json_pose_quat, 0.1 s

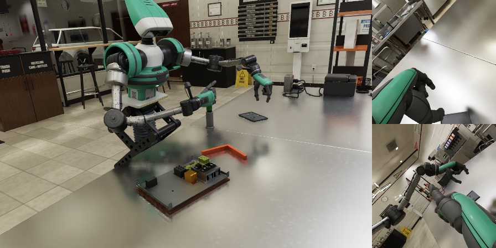R 384 53 186, -51 86 5, 86 50 8, 0, tips 65 95 80, 22 52 80, 5 50 80, -12 49 79, -30 52 79. L 642 196 126, 0 -2 -100, -95 32 -1, 29, tips 15 -17 124, 15 -77 125, 6 -44 74, -10 -41 66, -21 -39 60. Base. Camera 1040 -1174 484, -52 79 -32, 85 53 -6
{"right": {"position": [0.384, 0.053, 0.186], "rotation": [0.614, -0.317, -0.612, -0.385], "gripper": 0.000, "thumb": [0.065, 0.095, 0.080], "index": [0.022, 0.052, 0.080], "middle": [0.005, 0.050, 0.080], "ring": [-0.012, 0.049, 0.079], "little": [-0.030, 0.052, 0.079]}, "left": {"position": [0.642, 0.196, 0.126], "rotation": [0.004, 0.584, -0.812, 0.010], "gripper": 0.029, "thumb": [0.015, -0.017, 0.124], "index": [0.015, -0.077, 0.125], "middle": [0.006, -0.044, 0.074], "ring": [-0.010, -0.041, 0.066], "little": [-0.021, -0.039, 0.060]}, "base": [0.000, 0.000, 0.000]}

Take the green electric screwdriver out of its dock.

{"right": {"position": [0.385, 0.052, 0.185], "rotation": [0.612, -0.319, -0.613, -0.383], "thumb": [0.064, 0.095, 0.080], "index": [0.022, 0.051, 0.077], "middle": [0.005, 0.049, 0.077], "ring": [-0.012, 0.048, 0.076], "little": [-0.030, 0.051, 0.079]}, "left": {"gripper": 0.028, "index": [0.015, -0.078, 0.125], "middle": [0.007, -0.044, 0.074]}}
